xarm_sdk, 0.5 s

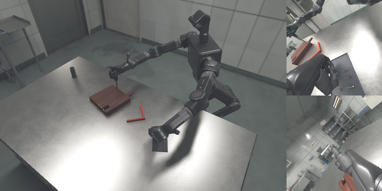R 722 142 223, 18 98 -2, 98 -18 3, 0, tips 66 94 80, 22 47 73, 5 44 72, -12 42 71, -29 46 73. L 466 553 13, 0 0 -100, -3 100 0, 0, tips 17 -35 106, 19 -58 108, 6 -43 74, -10 -40 66, -21 -39 59. Base. Camera 641 1258 1059, -9 -73 -68, -99 11 1
right.set_servo_cartesian([722.0, 141.6, 222.8, 125.4, -87.7, 134.3])
right.set_gripper_position(0)
right.move_thumb(66.1, 94.4, 79.9)
right.move_index(21.9, 46.6, 72.6)
right.move_middle(4.9, 44.4, 72.1)
right.move_ring(-11.6, 42.2, 71.4)
right.move_little(-29.0, 46.3, 72.5)
left.set_servo_cartesian([465.9, 553.4, 13.3, 179.8, -0.1, -178.2])
left.set_gripper_position(4)
left.move_thumb(17.3, -35.4, 106.4)
left.move_index(18.6, -58.4, 107.8)
left.move_middle(6.2, -43.2, 74.1)
left.move_ring(-9.6, -40.4, 65.9)
left.move_little(-21.1, -39.3, 59.2)
base.move(0.0, 0.0, 0.0)

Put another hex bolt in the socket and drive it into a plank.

right.set_servo_cartesian([723.5, 140.5, 214.7, 111.8, -88.6, 147.8])
right.move_thumb(64.3, 95.5, 80.0)
right.move_index(22.0, 47.0, 70.0)
right.move_middle(4.9, 45.2, 69.0)
right.move_ring(-11.7, 42.9, 68.9)
right.move_little(-29.1, 46.2, 71.0)
left.set_servo_cartesian([466.2, 553.6, 1.1, 179.8, -0.2, -178.2])
left.set_gripper_position(0)
left.move_thumb(17.3, -36.3, 105.9)
left.move_index(18.3, -57.5, 108.0)
left.move_middle(6.4, -43.3, 74.4)
left.move_ring(-9.6, -40.7, 65.8)
left.move_little(-20.9, -39.0, 59.3)
base.move(0.0, -0.1, 0.0)
